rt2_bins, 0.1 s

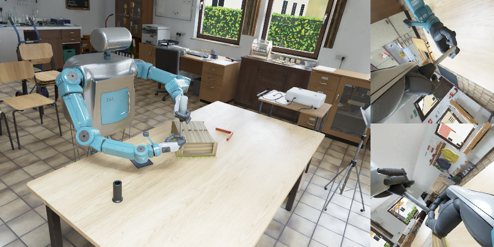R 601 26 219, -13 97 20, 99 13 2, 0, tips 17 39 106, 19 52 108, 7 44 66. L 660 27 333, 95 14 -29, -5 95 30, 0, tips 37 -65 102, 20 -34 73, 5 -34 72. Base. Camera 1308 -997 841, -51 76 -40, 80 59 10

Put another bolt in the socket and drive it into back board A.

0 128 128 128 128 128 128 255 128 128 128 128 128 128 128 128 128 128 128 130 128 128 128 255 128 128 128 128 128 128 128 128 128 128 128 128
